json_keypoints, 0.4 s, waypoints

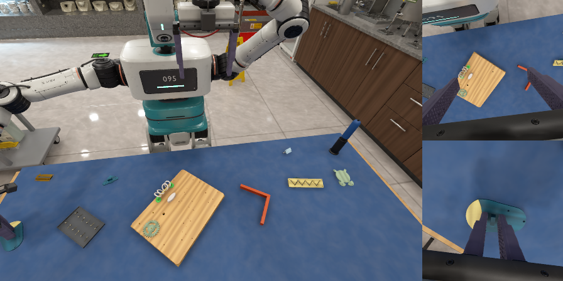R 470 -632 18, 9 -15 -99, 84 55 0, 20. L 282 115 497, 0 0 -100, 1 100 0, 128. Base. Camera 802 39 768, -67 13 -73, 16 99 2
{"right": {"points": [458.9, -614.4, 136.4, 453.1, -642.6, 18.2, 486.4, -620.9, 18.1]}, "left": {"points": [282.3, 114.7, 616.6, 282.7, 189.0, 496.8, 281.8, 41.0, 496.4]}, "base": [0.0, 0.0, 0.000]}

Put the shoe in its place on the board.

{"right": {"points": [471.7, -631.9, 136.8, 454.8, -643.6, 17.0, 488.0, -621.9, 16.7]}, "left": {"points": [282.7, 114.7, 616.5, 283.0, 188.9, 496.7, 282.2, 40.9, 496.3]}, "base": [-0.1, 0.0, 0.000]}
